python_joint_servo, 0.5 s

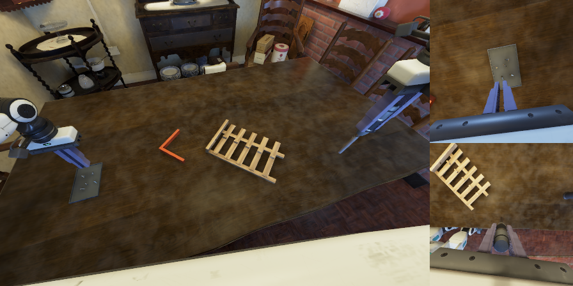R joints 91 82 -77 103 -86 104 18, 390 -457 281, 0 0 -100, 6 -100 0, 29. L joints 49 53 -48 73 66 -90 19, 507 436 71, 0 -1 -100, -13 99 -1, 10. Torso joints 394. Base. Head -7 53. Camera 144 -10 595, 60 -8 -80, -13 -99 0
right.servo_j([1.592, 1.430, -1.337, 1.800, -1.508, 1.819, 0.312])
right.gripper.move(0.029)
left.servo_j([0.855, 0.921, -0.835, 1.274, 1.151, -1.566, 0.328])
left.gripper.move(0.010)
torso.move(0.394)
base.move(0.000, 0.000, 0.000)
head.move(-0.127, 0.920)

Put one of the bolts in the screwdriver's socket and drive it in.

right.servo_j([1.593, 1.430, -1.336, 1.800, -1.507, 1.821, 0.313])
right.gripper.move(0.000)
left.servo_j([0.809, 0.871, -0.838, 1.181, 1.106, -1.480, 0.400])
